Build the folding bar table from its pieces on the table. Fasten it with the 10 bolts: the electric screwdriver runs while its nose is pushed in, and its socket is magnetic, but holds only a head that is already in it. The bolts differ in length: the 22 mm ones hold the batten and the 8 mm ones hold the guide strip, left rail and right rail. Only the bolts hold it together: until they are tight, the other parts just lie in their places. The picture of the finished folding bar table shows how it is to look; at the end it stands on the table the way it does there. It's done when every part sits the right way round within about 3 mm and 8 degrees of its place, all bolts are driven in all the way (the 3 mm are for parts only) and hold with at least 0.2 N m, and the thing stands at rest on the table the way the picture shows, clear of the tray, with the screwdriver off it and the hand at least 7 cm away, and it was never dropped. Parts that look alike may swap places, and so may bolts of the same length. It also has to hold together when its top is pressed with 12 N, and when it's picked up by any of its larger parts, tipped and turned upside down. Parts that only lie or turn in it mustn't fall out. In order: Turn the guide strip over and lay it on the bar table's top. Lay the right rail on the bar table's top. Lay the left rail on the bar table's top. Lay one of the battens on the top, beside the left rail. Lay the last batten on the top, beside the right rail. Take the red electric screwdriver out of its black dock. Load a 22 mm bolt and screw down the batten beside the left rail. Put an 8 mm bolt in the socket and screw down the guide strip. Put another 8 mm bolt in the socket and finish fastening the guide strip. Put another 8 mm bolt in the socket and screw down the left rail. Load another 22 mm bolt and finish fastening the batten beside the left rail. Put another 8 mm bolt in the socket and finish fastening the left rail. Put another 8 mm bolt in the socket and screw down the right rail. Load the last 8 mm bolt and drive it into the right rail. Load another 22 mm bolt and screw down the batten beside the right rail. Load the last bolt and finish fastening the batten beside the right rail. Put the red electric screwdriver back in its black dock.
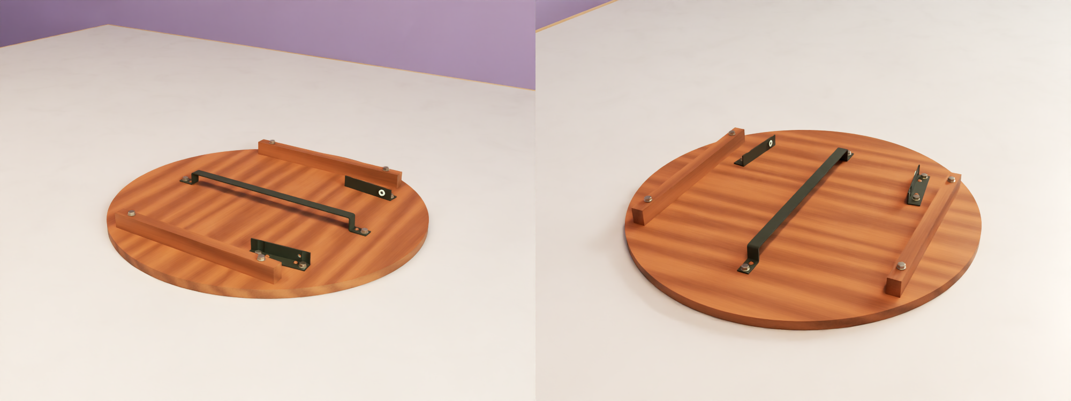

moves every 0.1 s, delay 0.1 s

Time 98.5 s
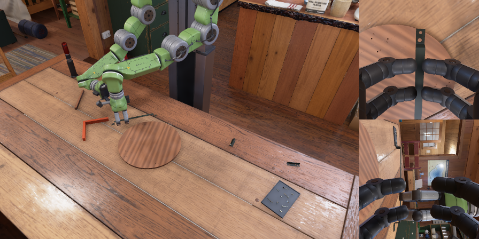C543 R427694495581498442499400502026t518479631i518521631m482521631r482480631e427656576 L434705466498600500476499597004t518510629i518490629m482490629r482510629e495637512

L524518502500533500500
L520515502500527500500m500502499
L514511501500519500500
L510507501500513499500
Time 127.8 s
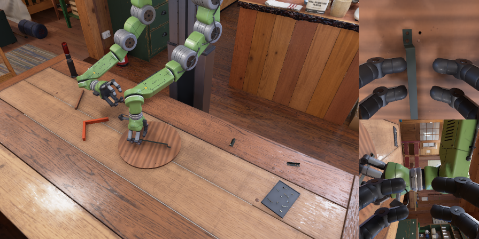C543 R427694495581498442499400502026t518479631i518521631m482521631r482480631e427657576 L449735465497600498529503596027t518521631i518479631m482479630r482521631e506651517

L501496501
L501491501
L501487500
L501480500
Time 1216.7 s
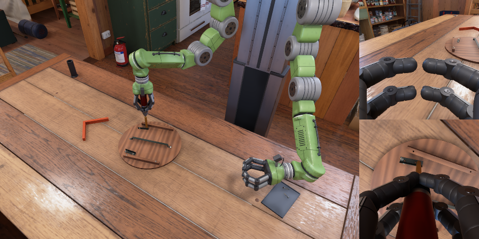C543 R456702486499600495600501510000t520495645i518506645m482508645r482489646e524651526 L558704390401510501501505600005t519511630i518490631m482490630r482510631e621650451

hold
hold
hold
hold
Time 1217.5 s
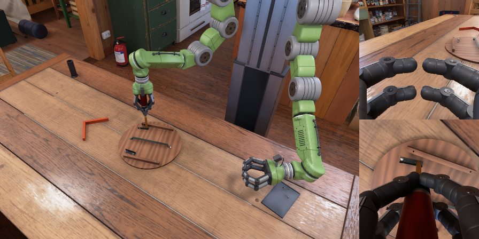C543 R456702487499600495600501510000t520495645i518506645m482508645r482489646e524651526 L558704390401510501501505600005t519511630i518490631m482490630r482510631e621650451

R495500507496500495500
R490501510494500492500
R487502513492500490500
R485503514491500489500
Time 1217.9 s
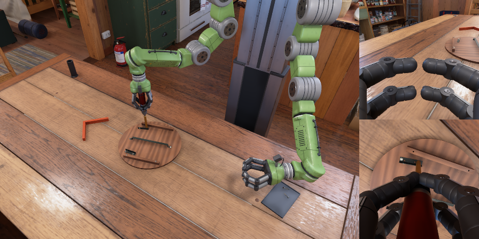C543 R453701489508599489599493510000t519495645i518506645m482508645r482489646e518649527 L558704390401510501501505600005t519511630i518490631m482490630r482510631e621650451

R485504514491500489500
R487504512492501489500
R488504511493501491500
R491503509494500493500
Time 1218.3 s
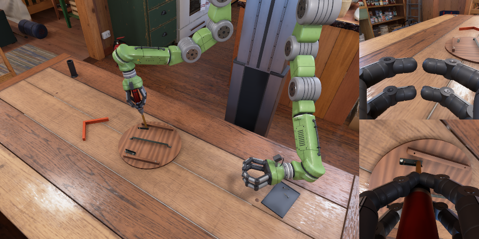C543 R449703493522595478597480512000t520495645i518506645m482508645r482489646e510647527 L558704390401510501501505600005t519511630i518490631m482490630r482510631e621650451

R494501507496500495500
R497497504498500497500
R499493502
R500489501
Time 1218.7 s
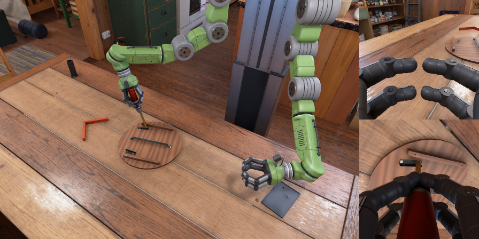C543 R446704495530591472595473513000t520495645i518506645m482508645r482489646e504644528 L558704390401510501501505600005t519511630i518490631m482490630r482510631e621650451

R501488501
R501490501
R501492501
R500494500
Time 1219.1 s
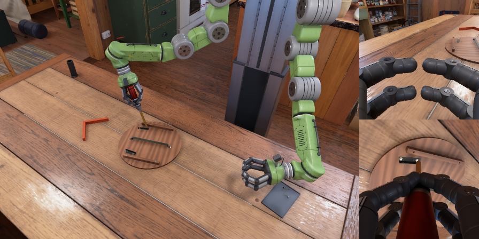C543 R446700496529591472595473513000t520495645i518506645m482508645r482489646e504643528 L558704390401510501501505600005t519511630i518490631m482490630r482510631e621650451

R500496500
hold
R501498501499500500500
hold
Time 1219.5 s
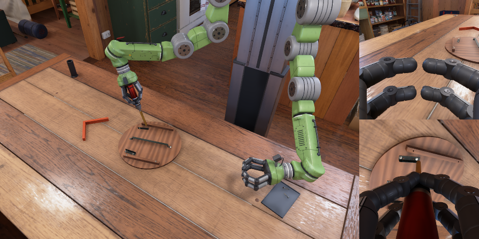C543 R445699495530591472595473513000t520495645i518506645m482508645r482489646e503642528 L558704390401510501501505600005t519511630i518490631m482490630r482510631e621650451

hold
hold
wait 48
R501495500 L501496500
R501488500 L501489500e500490499
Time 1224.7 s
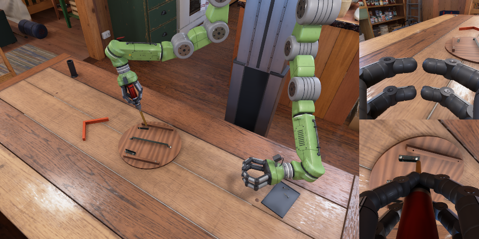C543 R445699496530591471595473513000t520495645i518506645m482508645r482489646e503642528 L558704390401510501501505600005t519511630i518490631m482490630r482510631e621650452

R501481501 L501482501e500481498
R501479501 L502481501e500479498
R501485501 L502486501e500485499
hold
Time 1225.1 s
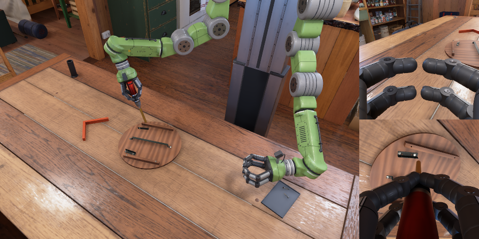C543 R445692495530591471595473513000t520495645i518506645m482508645r482489646e503635528 L558697390401510501501505600005t519511630i518490631m482490630r482510631e621643451

R501497500
hold
hold
hold
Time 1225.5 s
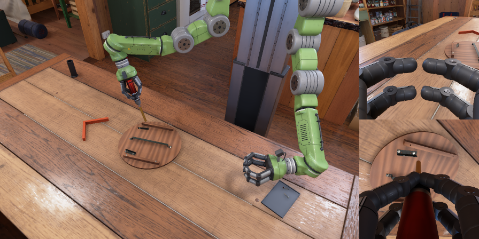C543 R445691495530591471595473513000t520495645i518506645m482508645r482489646e503635528 L558697390401510501501505600005t519511630i518490631m482490630r482510631e621643451

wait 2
R501498501
hold
B499502500
B493510500
B484522500
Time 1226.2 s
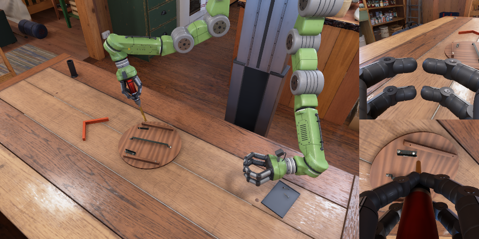C543 R446692495530591471595473513000t520495645i518506645m482508645r482489646e505635528 L558696390401510501501505600005t519511630i518490631m482490630r482510631e623643451

B474534500
B468542500
B464547500
B465546500
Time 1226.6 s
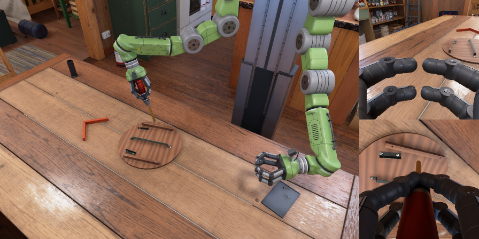C543 R460692496530591471595473513000t520495645i518506645m482508645r482489646e520635529 L573697390401511501501505600005t519511630i518490631m482490630r482510631e637643452

B469541500
B477532500
B486520500
hold
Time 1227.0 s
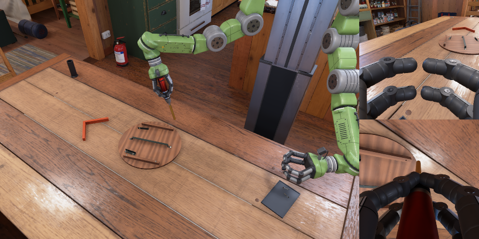C543 R484690497529591471596474513000t520495645i518507645m482508645r482489646e540635530 L597696391400509501501505600005t519511630i518490631m482490630r482510631e658643453

hold
hold
hold
hold
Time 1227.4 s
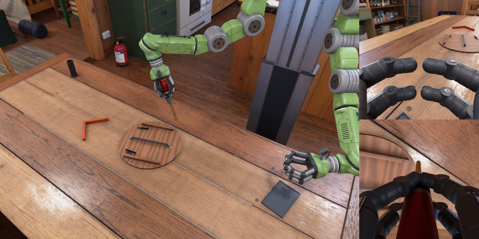C543 R484692497530591471595473513000t520495645i518506645m482508645r482489646e542635530 L596697391401511501501505600005t519511630i518490631m482490630r482510631e660643453

L505498501
hold
hold
hold
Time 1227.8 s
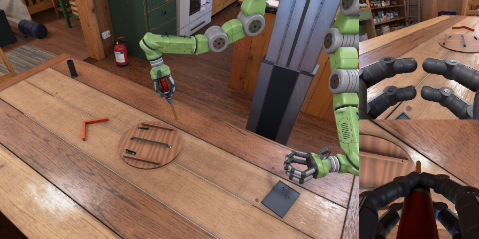C543 R485691497530591471595473513000t520495645i518506645m482508645r482489646e543635530 L598696391401510501501505600005t519511630i518490631m482490630r482510631e660643453

hold
hold
hold
hold
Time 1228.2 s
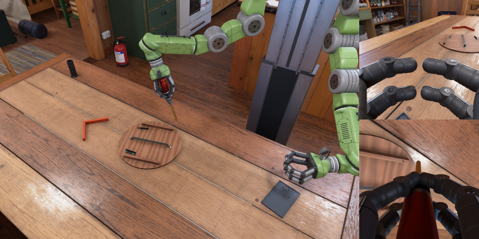C543 R484691497530591471595473513000t520495645i518506645m482508645r482489646e543635530 L597696391401510501501505600005t519511630i518490631m482490630r482510631e660643453

hold
hold
hold
hold
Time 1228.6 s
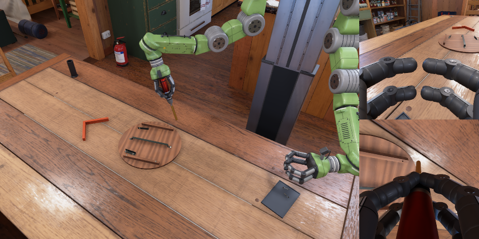C543 R485691497530591471595473513000t520495645i518506645m482508645r482489646e543635530 L597696391401510501501505600005t519511630i518490631m482490630r482510631e660643453

hold
hold
hold
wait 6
R502496500 L502501500499501498500
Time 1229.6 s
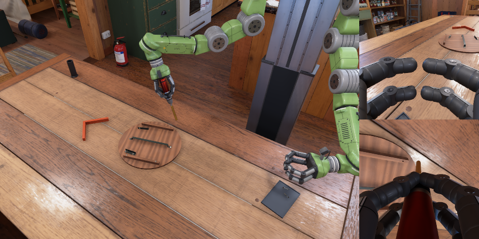C543 R485691497530591471595473513000t520495645i518506645m482508645r482489646e543635530 L597696391401510501501505600005t519511630i518490631m482490630r482510631e660643453

R503493498 L503503500498502495500
R507490493501500501500 L505505500497503492500
R513489488 L507507500496504488500
R520487480502501501500 L509510500495505483500
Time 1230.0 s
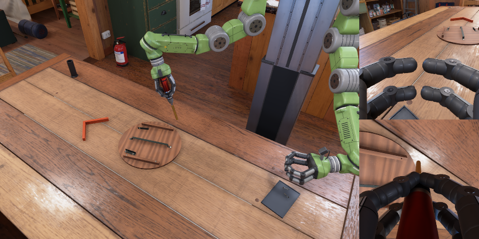C543 R486689495529592472596474513000t520495645i518506645m482508645r482489646e544634530 L598698391402519503505508600005t519511630i518490631m482490630r482510631e660642453

R526486473502501501500 L510513500494507480500
R532486465503501502500 L510514500493508478500
R536487460503501502500 L510515499492508477500
R537488458504501502500 L510515499492508477500
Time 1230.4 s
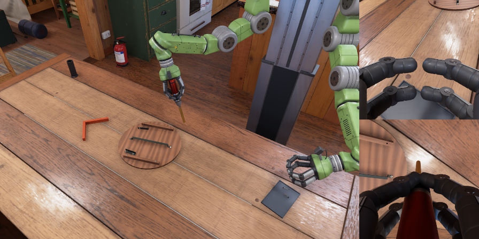C543 R497684483526593475597476510000t520495645i518506645m482508645r482489646e552633527 L602705391412546510518513597005t519511630i518490631m482490630r482510631e660640454

R537488459504501502500 L510515500492508476500
R537488460503501502500 L509515500492508476500
R537488460503501502500 L508515500492508476500
R538489460503501502500 L509516500492508477500
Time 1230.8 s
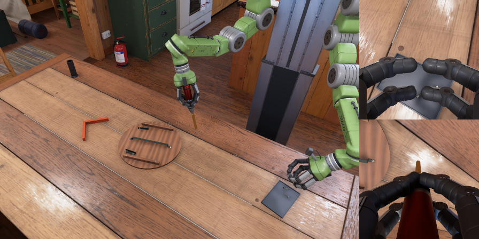C543 R514679464522596481598479507000t520495645i518506645m482508645r482489646e561632523 L607713391437576512536515592005t519511630i518490631m482490630r482510631e657638456

R538489459503501502500 L509516501492508476500
R537488459503501502500 L509516501492508476500
R537488459503501502500 L509516501492508476500
R537488459503501502500 L509517501492508477500
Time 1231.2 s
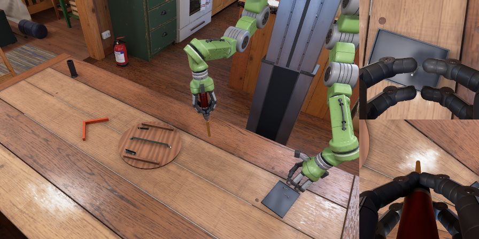C543 R528675449518597485598482505000t520495645i518506645m482508645r482489646e563630518 L611720391463592509549511586005t519511630i518490631m482490630r482510631e654638456

R537488459503501502500e503493473 L508517501493507478500
R536487460503501502500 L507517501494506481500
R535488462503501502500 L506516500494505484500
R530489467502501502500 L505513500495504488500
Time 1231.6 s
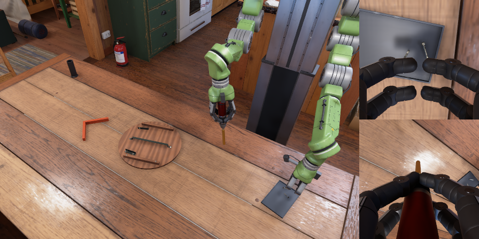C543 R544670430514599491599486502000t520495645i518506645m482508645r482489646e565625504 L615728390494600501560502580005t519511630i518490631m482490630r482510631e649640456

R524492475502501501500 L503511502497503492500
R516494483 L501508502
R510495490500500500500 L501505502
R505497497
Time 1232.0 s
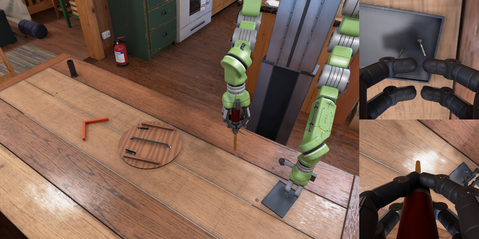C543 R552669421513599494599487501000t520495645i518506645m482508645r482489646e567621497 L616732390502600499563500578005t519511630i518490631m482490630r482510631e647641456

L500500501
R500499502
hold
hold
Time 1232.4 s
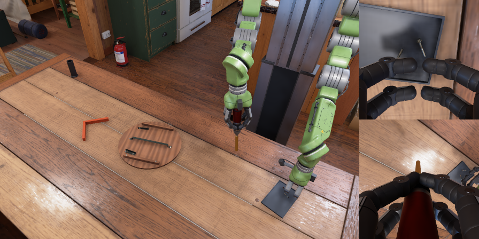C543 R552668421513599493599487501000t520495645i518506645m482508645r482489646e567621497 L616732390501600499562500578005t519511630i518490631m482490630r482510631e647641456

hold
hold
L500499501500500499500
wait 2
L501499502
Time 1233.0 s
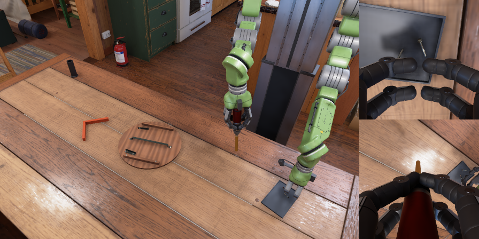C543 R552668421513599493599487501000t520495645i518506645m482508645r482489646e567621497 L616732390502600499562499578005t519511630i518490631m482490630r482510631e647641455

hold
hold
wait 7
L500500501
L499501502
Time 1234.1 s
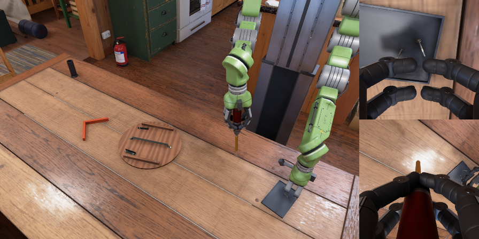C543 R552668421513599493599487501000t520495645i518506645m482508645r482489646e567621497 L616732390502600499562499578005t519511630i518490631m482490630r482510631e647641455

L498503504
L497505505
L496507505
L496507505499501500500
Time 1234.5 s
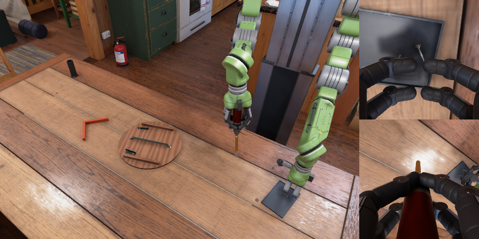C543 R552668421513599493599487501000t520495645i518506645m482508645r482489646e567621497 L615735391502600499562499578005t519511630i518490631m482490630r482510631e646642455

L497507504
L499505502
L500504501
L500503502
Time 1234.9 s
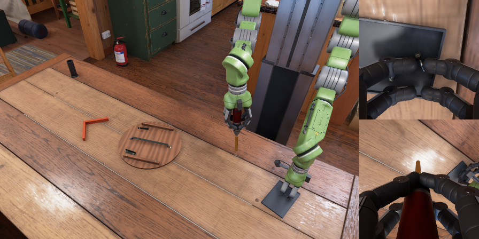C543 R552668421513599493599487501000t520495645i518506645m482508645r482489646e567621497 L614737392503600499563499578005t519511630i518490631m482490630r482510631e646643456

hold
L500500501
Lt500498500i500502500m500501500r500498500
Lt500495500i500505500m500505500r500495500
Lt500495500i500505500
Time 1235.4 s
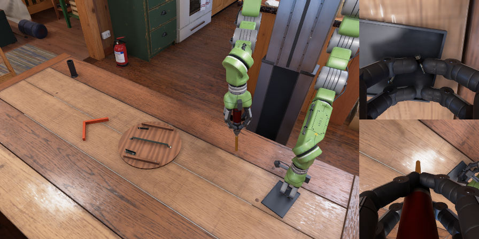C543 R552668421513599493599487501000t520495645i518506645m482508645r482489646e567621497 L614738392502600499563500578003t519510630i518491631m482490630r482509631e646643455

Lt500496500i500504500m500505500r500496500
Lt500500499i500502499m500501499r500499499
hold
L500501501
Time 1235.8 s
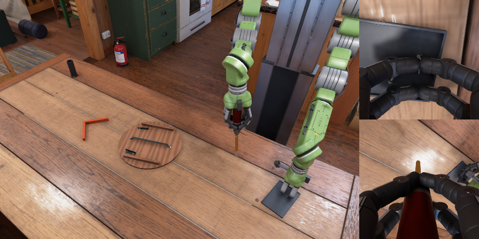C543 R552668421513599493599487501000t520495645i518506645m482508645r482489646e567621497 L614738392502600499563500578000t519507630i518493631m482493631r482507631e646643455

L500501501i500501499
L501501501t500499500
hold
hold
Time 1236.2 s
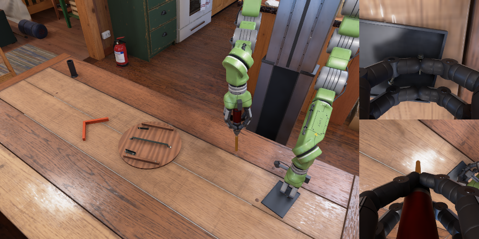C543 R552668421513599493599487501000t520495645i518506645m482508645r482489646e567621497 L614738392502600498563500578000t519507630i518494630m482493630r482507630e646643455

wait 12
Lr500499500
Lt500497499i500504498m500504498r500496498
L500500502i500505497m500505497r500495497
L500497502r500495497
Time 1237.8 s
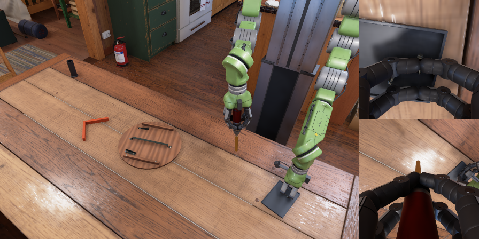C543 R552668421513599493599487501000t520495645i518506645m482508645r482489646e567621497 L614738392502600499563500578000t519507630i518493630m482493630r482506630e646643455

L500494501t500496498i500506497m500506497r500494497
L501491501i500507496
L501487501t500495497i500508495m500507496r500493496
L501487501r500492496
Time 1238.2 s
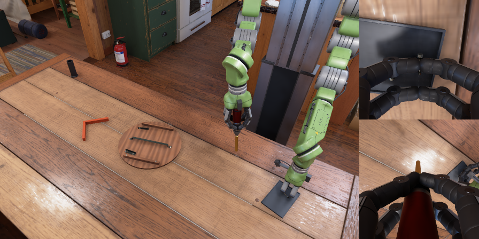C543 R552668421513599493599487501000t520495645i518506645m482508645r482489646e567621497 L614735393502600498563500578000t519507630i518494631m482494630r482506630e647642456

L500489501
L500493501
hold
hold
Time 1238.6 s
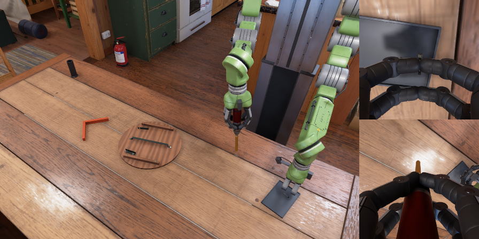C543 R552668421513599493599487501000t520495645i518506645m482508645r482489646e567621497 L614732393502600498563500578000t519507630i518494631m482494630r482505630e647641457

hold
hold
L500499501
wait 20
Li500508496
hold
hold
L500498501
L499496502501499501500
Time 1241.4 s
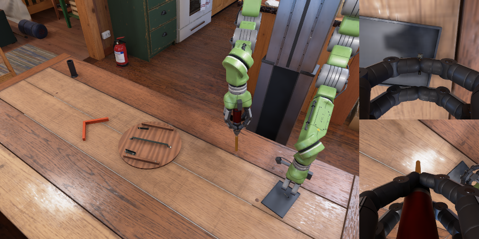C543 R552668421513599493599487501000t520495645i518506645m482508645r482489646e567621497 L614732392502600499563500578000t519507630i518494631m482494630r482505630e647641457

L495494503503498504500i500508495
L489491506505496507500
L483489509508494512500
L476489514510492517500
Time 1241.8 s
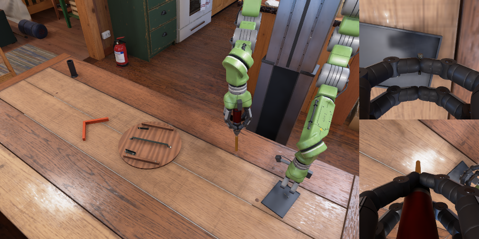C543 R552668421513599493599487501000t520495645i518506645m482508645r482489646e567621497 L610730394495600503560500580000t519507630i518494631m482494630r482505630e647640457

L470489516512490521500
L467489518514489525500
L465490519514488528500
L464491521513487530500
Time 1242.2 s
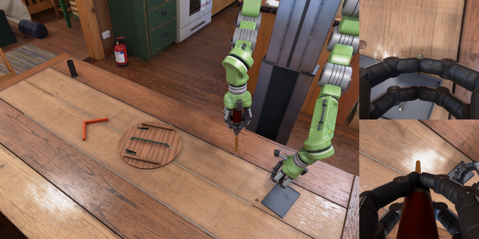C543 R552668421513599493599487501000t520495645i518506645m482508645r482489646e567621497 L597725401464592517547502588000t519507630i518494631m482494630r482505630e648639456

L464492522512487530500
L464491521510487531500t500495496
L463492521508487532500
L462492522507487532500
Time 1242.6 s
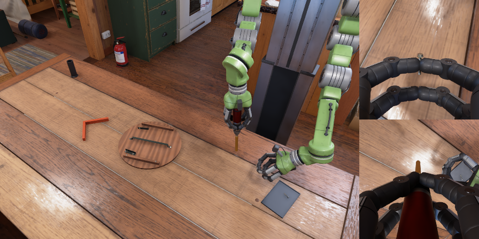C543 R552668421513599493599487501000t520495645i518506645m482508645r482489646e567621497 L579721410423561519527504596000t519507630i518494631m482494630r482505630e652644461

L463491522505488531500
L466491521504488529500
L471491518502489526500
L477491515501491521500
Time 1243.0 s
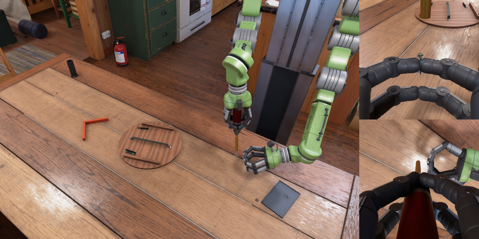C543 R552668421513599493599487501000t520495645i518506645m482508645r482489646e567621497 L565717417405529509510505599000t519507630i518494630m482494630r482505630e652649465

L484493510501493514500
L490495507500496508500
L495496504500498505500
hold
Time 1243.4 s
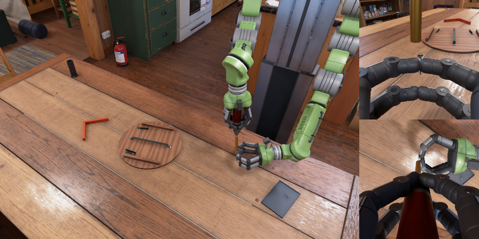C543 R552668421513599493599487501000t520495645i518506645m482508645r482489646e567621497 L559714420401512501501506600000t519507630i518494630m482494630r482505630e652653467

hold
hold
hold
hold
hold
hold
hold
hold
hold
hold
hold
hold
hold
hold
hold
hold
Li500507496
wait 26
Lt500494496i500508495m500508495r500492495
L500498501501500500500t500493495i500511493m500511493r500489493
L500498501504500500500t500492495
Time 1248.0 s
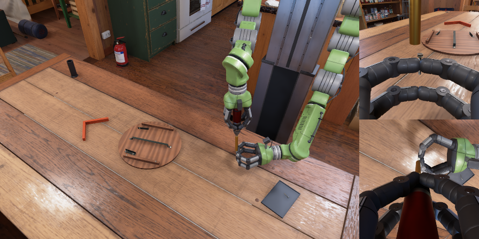C543 R552668421513599493599487501000t520495645i518506645m482508645r482489646e567621497 L559714420401511500501505600000t519506630i518494630m482494630r482505630e651653467

L499497500508499500500m500512493
L499496500511499500500i500512493
L499495500510499500500
L499496500508499500500
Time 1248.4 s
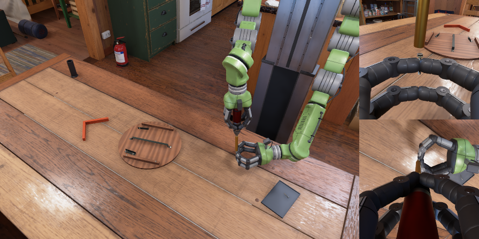C543 R552668421513599493599487501000t520495645i518506645m482508645r482489646e567621497 L558713420401511501500495600000t519506630i518494631m482494630r482505630e651653467

L500497500
L500497501
L500497501
L500497501
